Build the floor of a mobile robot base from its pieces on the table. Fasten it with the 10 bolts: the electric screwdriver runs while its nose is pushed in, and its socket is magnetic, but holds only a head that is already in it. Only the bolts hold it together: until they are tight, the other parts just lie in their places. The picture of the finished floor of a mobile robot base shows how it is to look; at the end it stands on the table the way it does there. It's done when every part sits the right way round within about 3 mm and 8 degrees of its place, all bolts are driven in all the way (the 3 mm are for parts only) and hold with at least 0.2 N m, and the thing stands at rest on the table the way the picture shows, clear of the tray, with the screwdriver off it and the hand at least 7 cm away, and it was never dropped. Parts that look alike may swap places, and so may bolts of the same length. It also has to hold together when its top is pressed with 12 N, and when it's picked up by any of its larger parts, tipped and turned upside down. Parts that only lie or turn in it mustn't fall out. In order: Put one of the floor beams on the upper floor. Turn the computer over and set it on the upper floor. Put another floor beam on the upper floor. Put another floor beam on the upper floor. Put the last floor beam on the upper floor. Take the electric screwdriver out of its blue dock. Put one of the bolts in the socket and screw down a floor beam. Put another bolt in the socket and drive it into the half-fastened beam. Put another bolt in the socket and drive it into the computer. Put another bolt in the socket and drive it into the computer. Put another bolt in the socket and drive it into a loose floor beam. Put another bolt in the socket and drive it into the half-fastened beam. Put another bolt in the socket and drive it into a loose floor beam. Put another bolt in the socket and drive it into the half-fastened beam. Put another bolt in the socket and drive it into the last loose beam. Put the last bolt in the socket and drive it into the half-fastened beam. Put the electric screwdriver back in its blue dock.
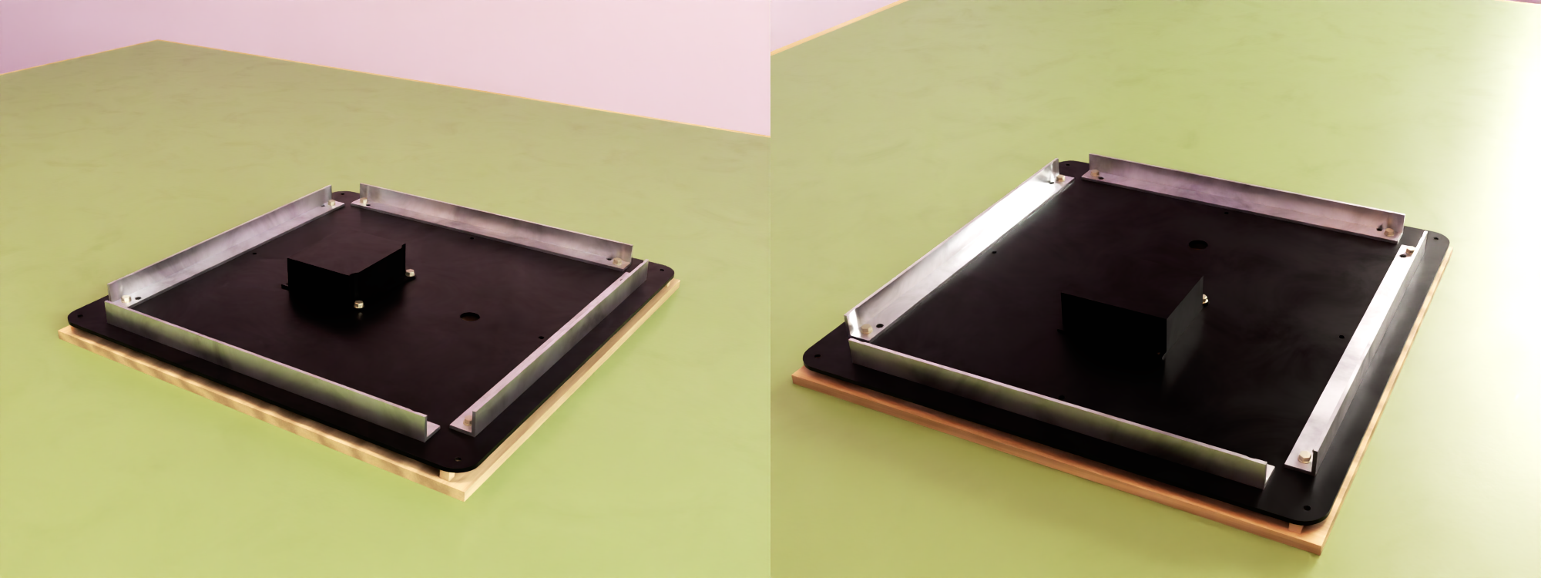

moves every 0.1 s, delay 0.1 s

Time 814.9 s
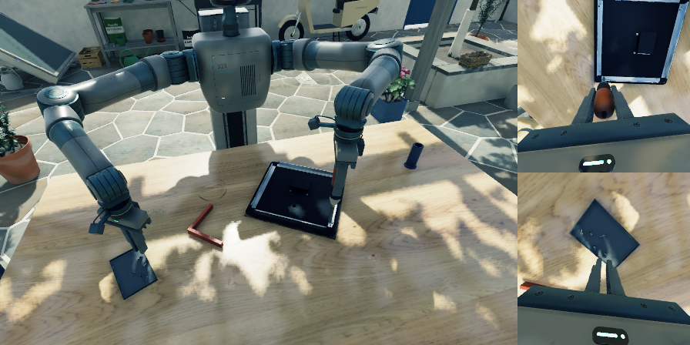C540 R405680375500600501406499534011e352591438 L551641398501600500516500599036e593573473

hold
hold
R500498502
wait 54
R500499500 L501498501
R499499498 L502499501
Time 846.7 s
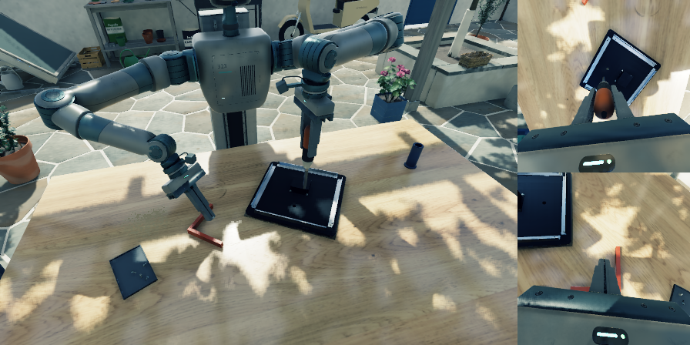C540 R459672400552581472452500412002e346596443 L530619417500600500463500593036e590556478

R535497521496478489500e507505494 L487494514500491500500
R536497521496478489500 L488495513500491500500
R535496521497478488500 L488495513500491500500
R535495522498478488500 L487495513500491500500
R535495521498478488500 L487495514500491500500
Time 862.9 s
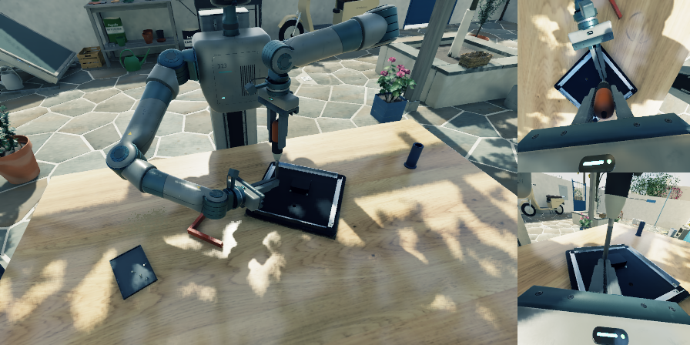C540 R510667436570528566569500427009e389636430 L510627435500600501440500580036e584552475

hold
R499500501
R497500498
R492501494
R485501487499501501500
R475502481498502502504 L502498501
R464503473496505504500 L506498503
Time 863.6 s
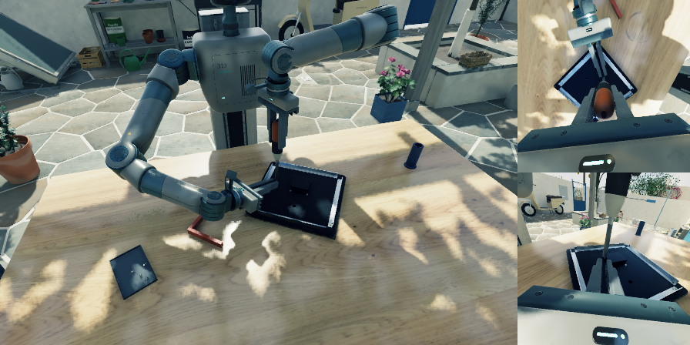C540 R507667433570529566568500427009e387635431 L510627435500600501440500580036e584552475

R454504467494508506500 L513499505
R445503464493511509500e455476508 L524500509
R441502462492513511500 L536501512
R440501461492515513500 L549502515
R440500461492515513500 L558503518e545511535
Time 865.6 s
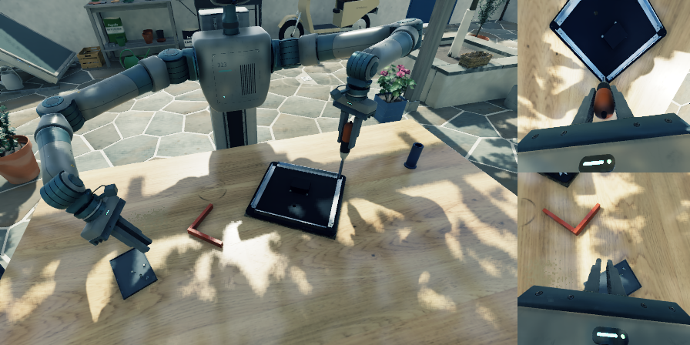C540 R409670368546589499496500400013e343600446 L571640452501600501440500580036e626569516

R462514480500509510500
R476517487500506507500
R487518493
R495515497
R499510499
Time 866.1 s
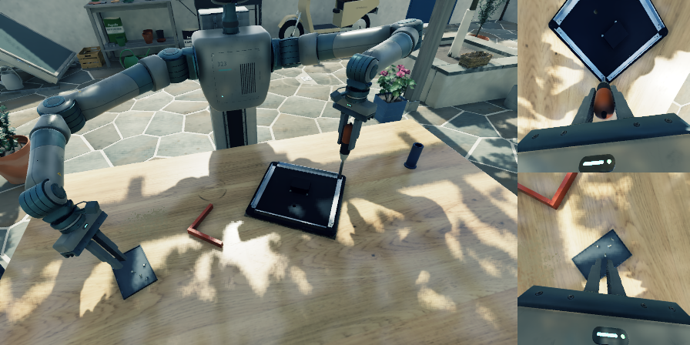C540 R396677360536593495486500401013e345601444 L571641452500600501440500580036e626570517

hold
hold
hold
hold
hold
hold
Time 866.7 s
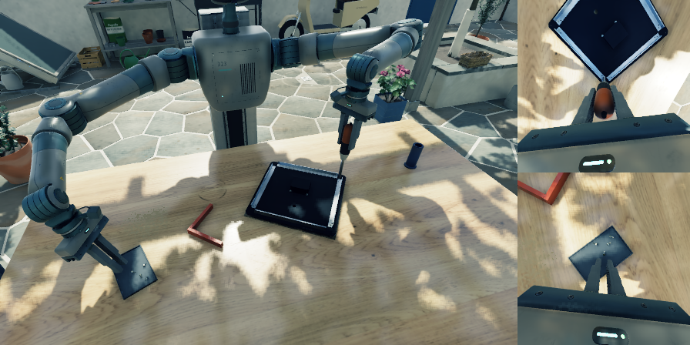C540 R396679360535593494485500401013e345602444 L571641452500600501440500580036e626570517

hold
hold
hold
hold
hold
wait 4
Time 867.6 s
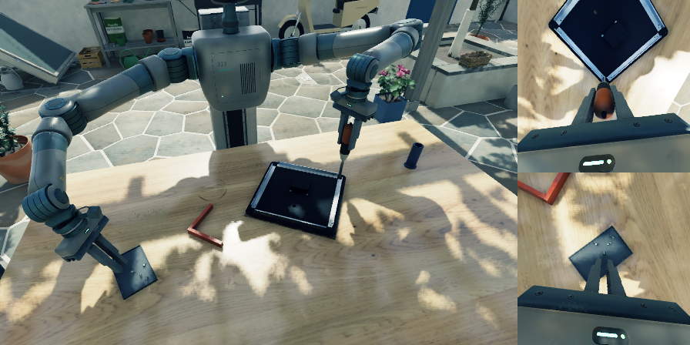C540 R396679360536593494485500401013e345602444 L571641452500600501440500580036e626570517

hold
hold
hold
hold
hold
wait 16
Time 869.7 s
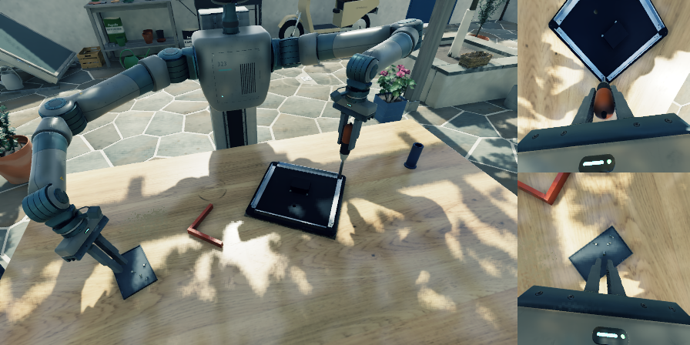C540 R396679360536593494485500401013e345602444 L571641452500600501440500580036e626570517

hold
hold
hold
hold
hold
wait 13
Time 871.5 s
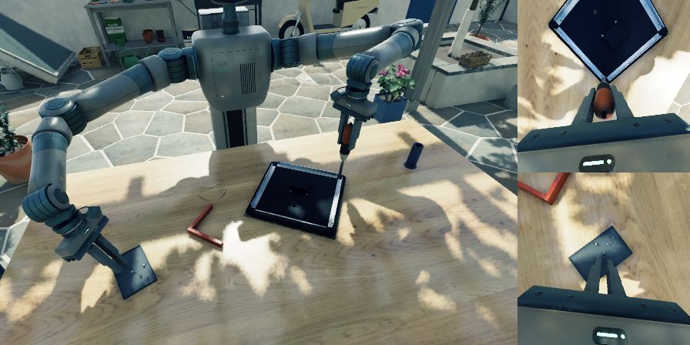C540 R396679360536593494485500401013e345602444 L571641452500600501440500580036e626570517

hold
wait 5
R501499501 L500499501
R503500501 L501501500
R508501501 L502502499
R513502500500499500500 L503501499
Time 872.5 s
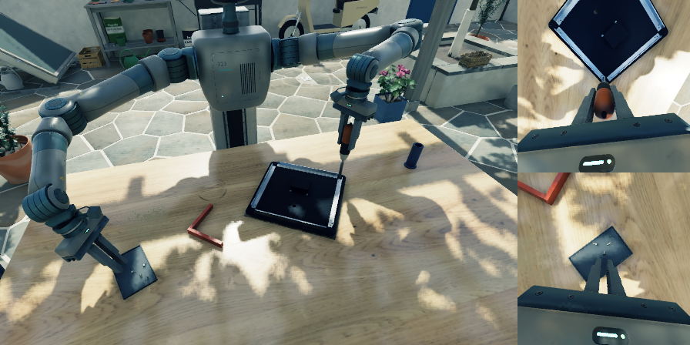C540 R396679360536593494485500401013e346602444 L571641452500600501440500580036e626570516

R517503500 L503500500
R519504499500499500500 L502500500
R517504499500499500500 L501500501
R515505498 L500500501
R511506499500499500500 L499500502
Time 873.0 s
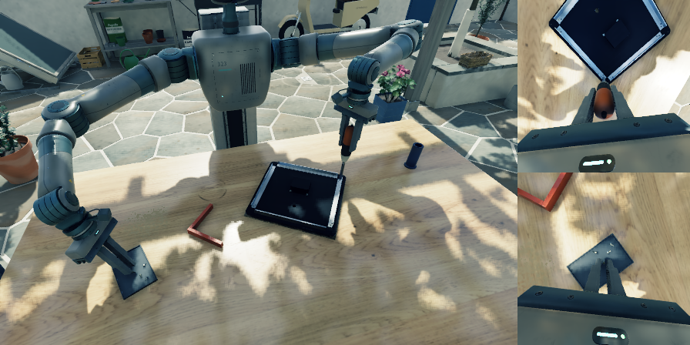C540 R403681359536593495487500401013e349603441 L572642451500600501440500580036e626571516

R508507500 L500501502
R504506501
R502504501 L500499501
R501502501
hold
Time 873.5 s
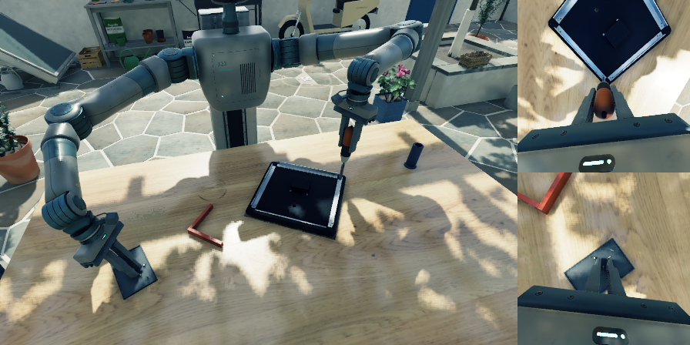C540 R406684359536593496487500401013e351605440 L572643451500600501440500580036e626571517

hold
R500499501
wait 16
L500499501
L500503501
R499499501 L500506501
L500506501
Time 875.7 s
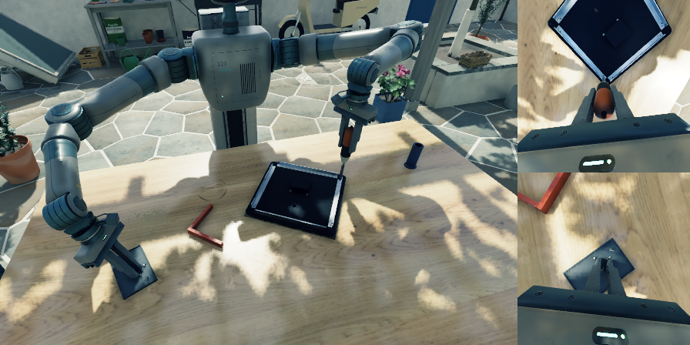C540 R406684359536593496487500401013e351605440 L572644451500600501440500580036e626571516

L500505501
R500500501
L500504501
hold
R500501501500500500487
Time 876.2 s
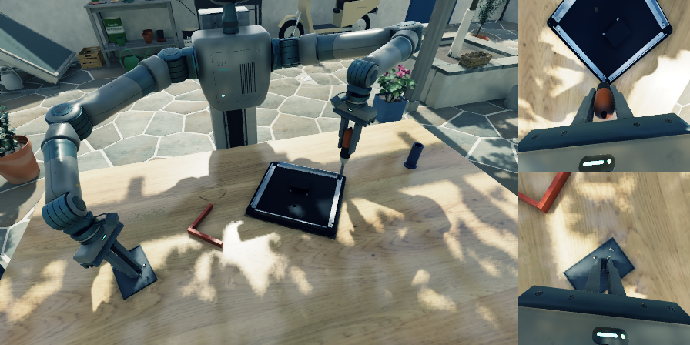C540 R405684359536593495487500401013e351605440 L572645451501600501440500580036e626572516

hold
L500504501
hold
hold
hold
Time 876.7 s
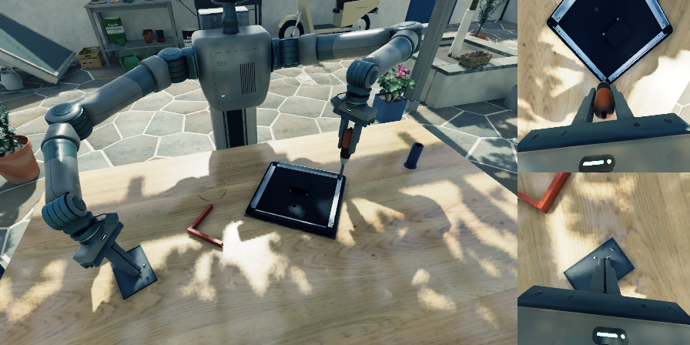C540 R405684359536593495487500401002e351605440 L572645451501600501440500580036e626572516

hold
hold
L500504501
hold
hold
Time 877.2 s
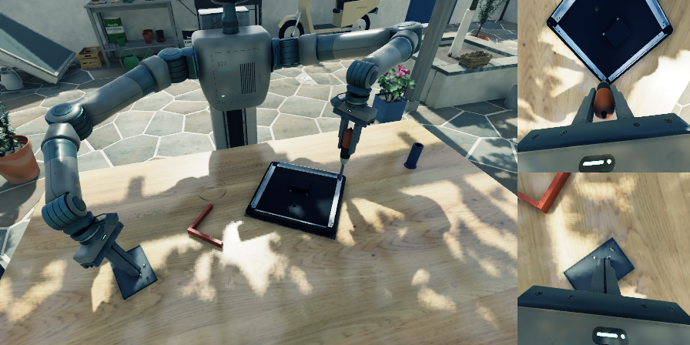C540 R405684359536593495487500401002e351605440 L572645451501600501440500580036e626572516

hold
hold
hold
hold
hold
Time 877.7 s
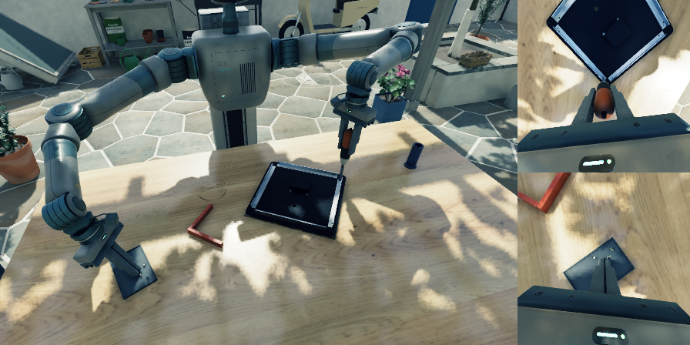C540 R405684359536593495487500401002e351605440 L572645451501600501440500580036e626572516

hold
hold
hold
hold
hold
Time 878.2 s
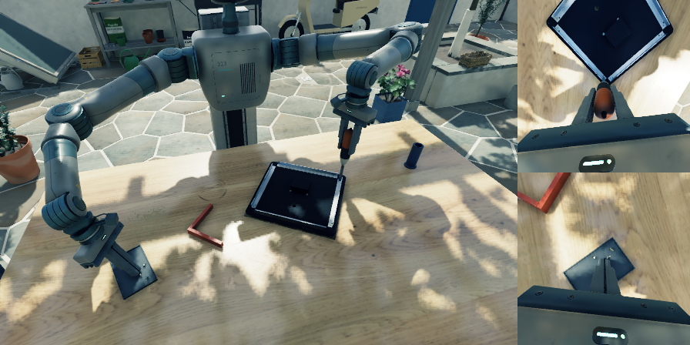C540 R405684359536593495487500401002e351605440 L572646451501600501440500580036e626572516

hold
hold
hold
hold
hold
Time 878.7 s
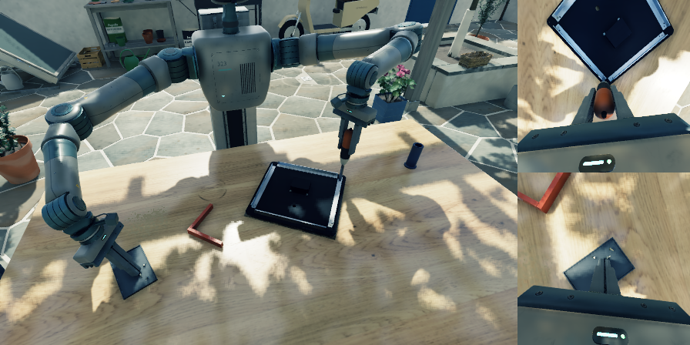C540 R405684359536593495487500401002e351605440 L572646451501600501440500580036e626572516

hold
hold
hold
hold
hold
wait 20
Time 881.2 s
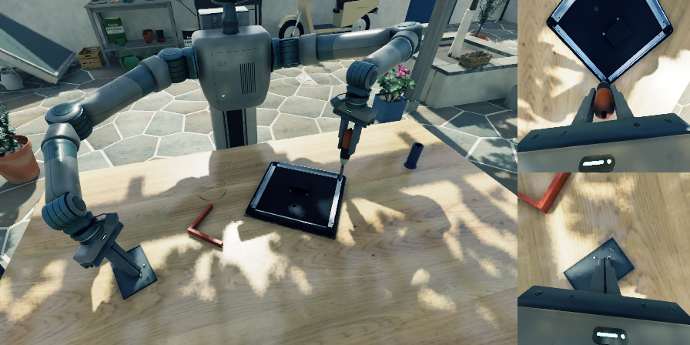C540 R405684359536593495487500401002e351605440 L572646451501600501440500580036e626572516

hold
hold
hold
hold
hold
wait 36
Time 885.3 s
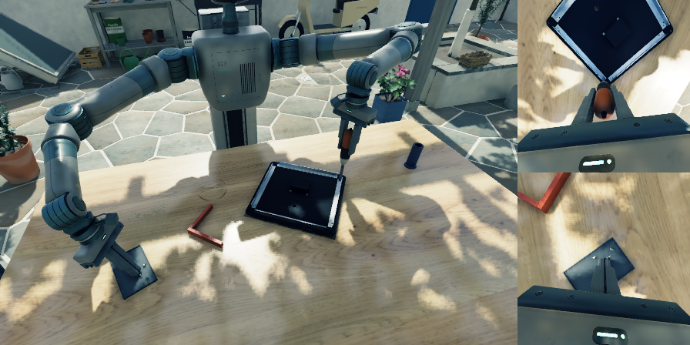C540 R405684359536593495487500401002e351605440 L572646451501600501440500580036e626572516

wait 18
R501500501
R501497501 L500501501
R501493502 L500499501
R501485502 L500496501
R502478502500501501500 L501490501
R505474504500503502500 L500482500
R509475507500506504500 L499472500
R515480512501511506500 L496466500499502500500
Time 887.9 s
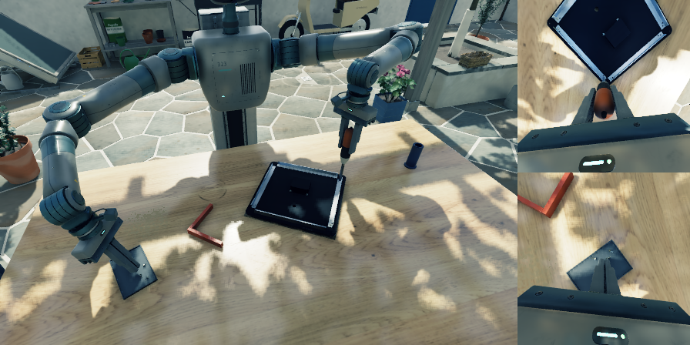C540 R406678359534594495486500401002e349601441 L572642451500600501440499580036e626570516

R520486516502515509500 L492466499499503500500e494483495
R526491519504518511500 L488471498500506500500
R529494521504520512500 L484476496500508500500
R530497523505521512500 L481482496500509500500
R530498524506521512500 L478484496500510500500
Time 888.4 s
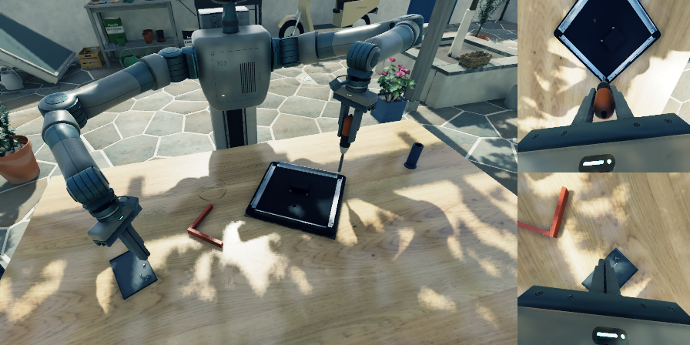C540 R416673366520598492463500407002e352595438 L568631450500600501446500584036e623564513

R531498526507522512500 L477486497500510500500
R531498528507522511500e533489480 L476487497500511500500
R531498528508522511500 L477488496500511500500e487490483
R531498528509522510500e537491480 L476488496500511500500
R531500529510522510500 L477489496500510500500e486495484
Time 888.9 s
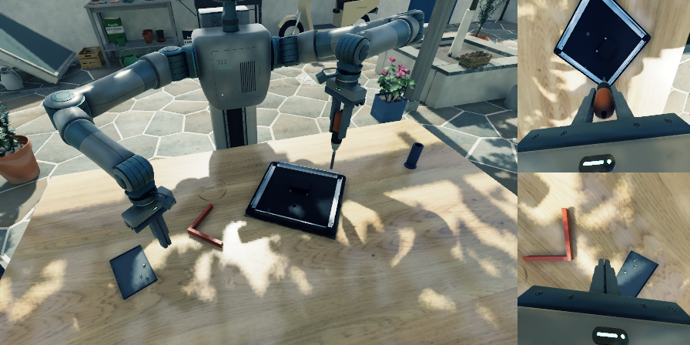C540 R428672377502600498437500422002e364591431 L559626448501600501459500591036e618560506

R532498528510521510500e541494481 L477488496499510500500
R533499530510521509500 L478490497500511500500
R533498530511521508500 L478489497500511501500
R533498530511522507500 L477491497500511501500
R534497529512522506500 L477492496500511500500
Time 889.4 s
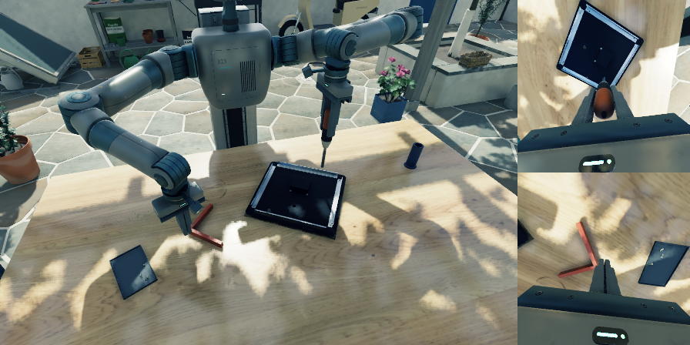C540 R441672389491599514416500445002e379590425 L549622446500600501473500596036e614557500

R535496527512522506500 L477492495500511500500
R536496527513521505500 L477491495500510500500
R536496526513521504500 L477491496499510500500
R536496527513521503500 L477492496499510500500
R536497528513522503500 L477494496499511500500
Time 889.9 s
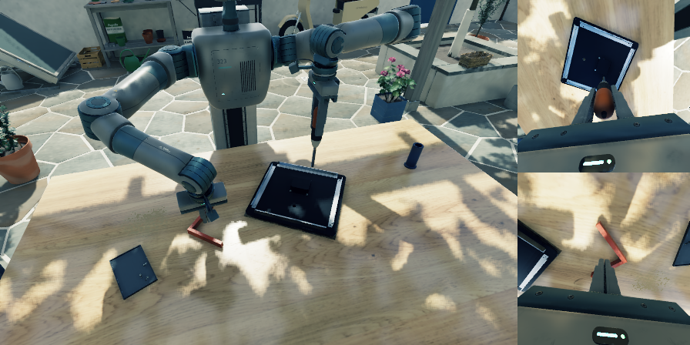C540 R456671399490594534404500473002e392593421 L540620443500600500488500599036e608555493

R536497529513522502500 L476494496500511500500e482499486
R536496527513522501500e518510497 L477494496500511500500
R535496527514522500500 L477494496500511500500
R536494526514522499500 L477494496500511500500
R537495527514522498500 L477495496500511500500e484496484
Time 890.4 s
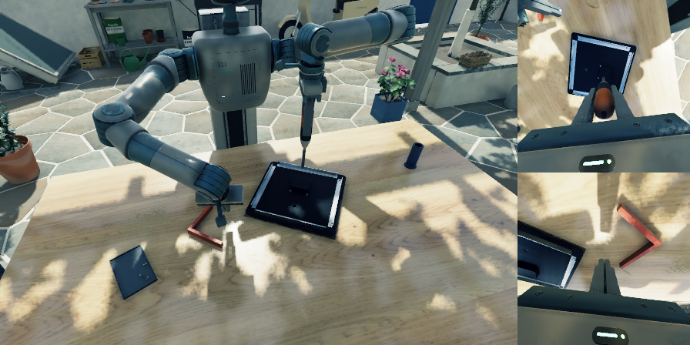C540 R471670411502585552400499504002e399597420 L531618441501600500503500600036e601554487

R538496527513522497500 L477496496500510500500
R538495527513522496500 L476497496500510501500
R539496526513522495500 L476498496500510500500
R539495525513522494500 L476499496499511500500
R539495525513522494500 L477498496499511500500
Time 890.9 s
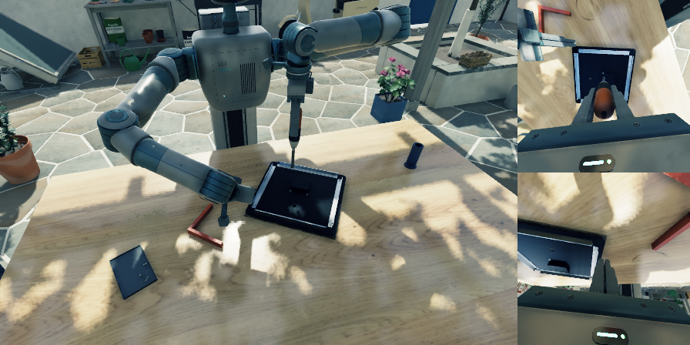C540 R486669421523574564406499535002e398603421 L522617439500600501518499598036e594553481

R540494525512522493500 L477499496499511500500
R540495525512522493500 L478499496500510500500
R539495523511521492500 L480502496500510500500
R535495521509519492500 L484505496500508500500
R529496517507516493500 L489509496500506501500
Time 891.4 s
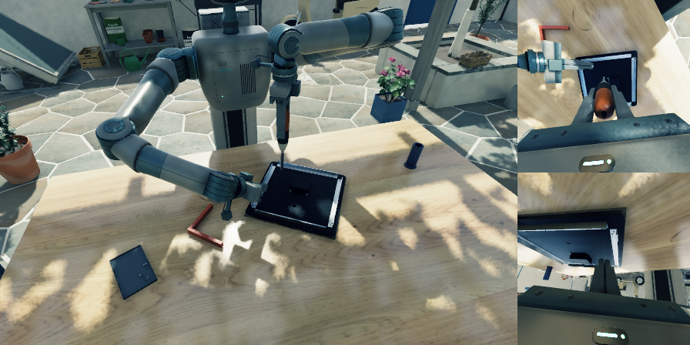C540 R502667431549560564421499561002e393611423 L513618436501600500533500595036e587554475

R522496512505512494500 L495511497500504501500
R514498508504508496500 L500512498
R508498505502505498500 L502510500e501506498
R503499503 L503507501
hold
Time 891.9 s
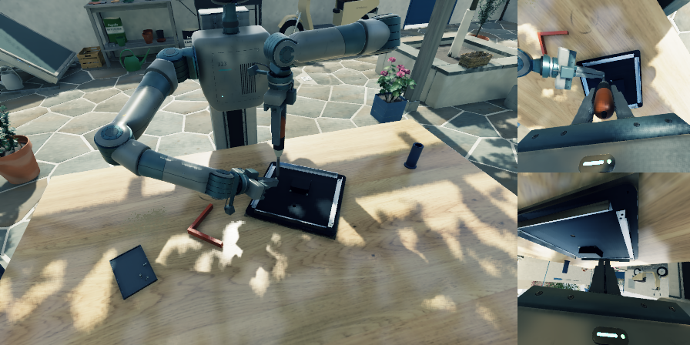C540 R510666435561552560430499572002e390614424 L511623435500600500537500593036e587557474

hold
hold
L500498501
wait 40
L498498502
L496499504
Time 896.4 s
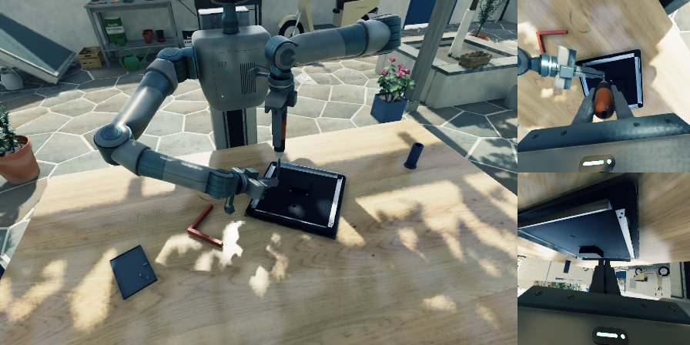C540 R510666435561552559431499572002e390614424 L511624435500600500537500593036e587557474

L495500505
L496501505
R500498501 L498502503
L499502502
L499502501500497499500
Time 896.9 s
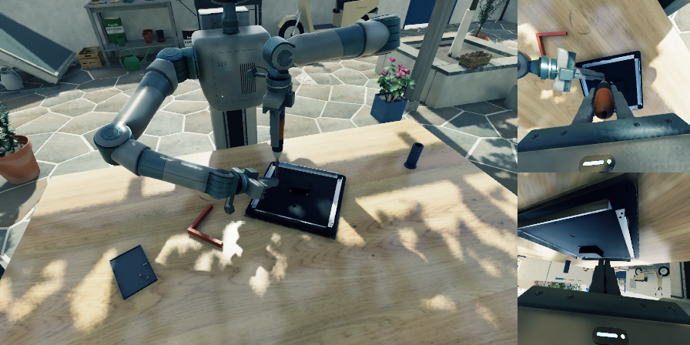C540 R510666435561552559431499572002e390614424 L510625436500600500537500593036e587557473

L499501502500492499500
L498500501500478499500
L499499501500460500500e496490502
L500499501500445500500
L500499501500437500500
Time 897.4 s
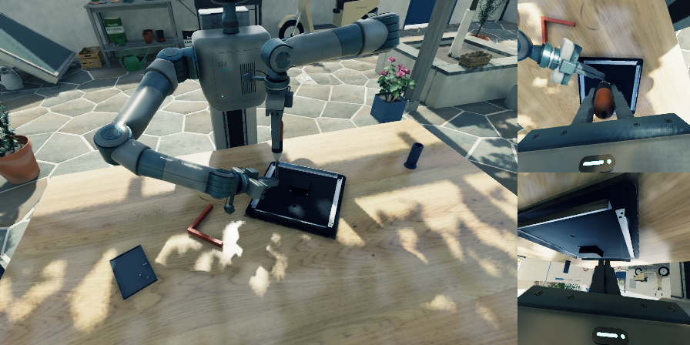C540 R510666435561552559431499572002e390614424 L510626436501600500500500600036e585554474

L500499501500434500500e495484505
L500499500500433500500
L500498500500445500500
hold
L500497501500497500500
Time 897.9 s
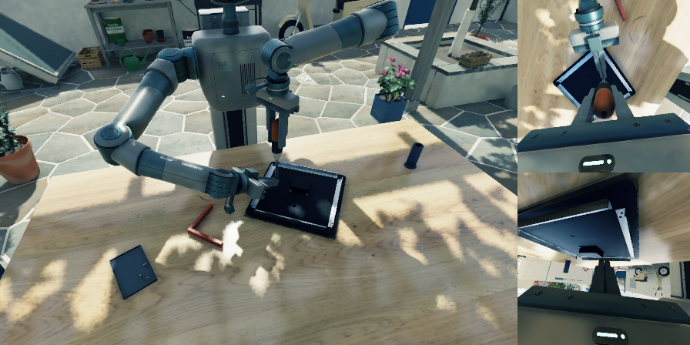C540 R510666435561552559431499572001e390614424 L510626435501600501427500569036e583548476

L500498502500526500500e502508497
L500498502500548501500
L500498503500560501500
L500498503500565501500e505519493
L500499503500566501500
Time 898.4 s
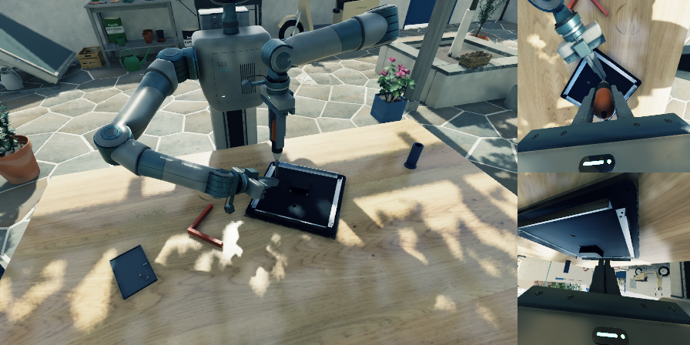C540 R510666435561552559431499572001e390614424 L510626436501600500478500598036e585553474

L500498503501552501500
L500499502501525500500
L499498501501504500500
hold
hold
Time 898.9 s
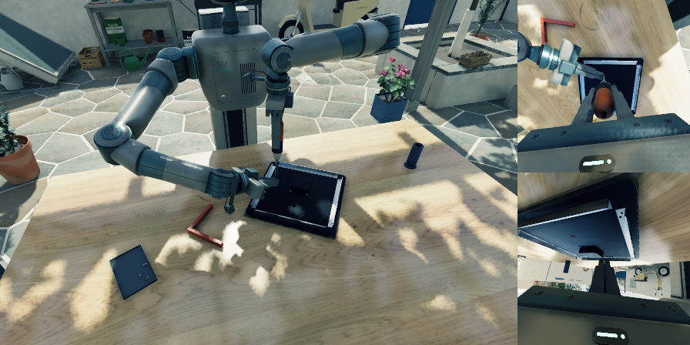C540 R510666435561552560431499572001e390614424 L510626436501600500517500599036e586556473

hold
R500499501
L500498502500499501500
hold
hold
hold
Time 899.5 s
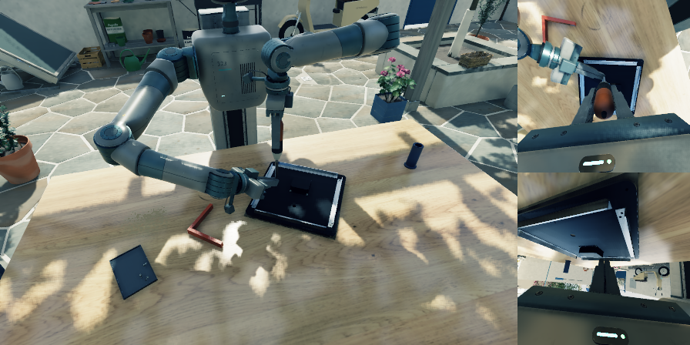C540 R510666435561552559431499572001e390614424 L510626436500600500515500599036e586556473

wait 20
L500497502
L500496502
hold
hold
hold
hold
hold
hold
L500497501501500500500
hold
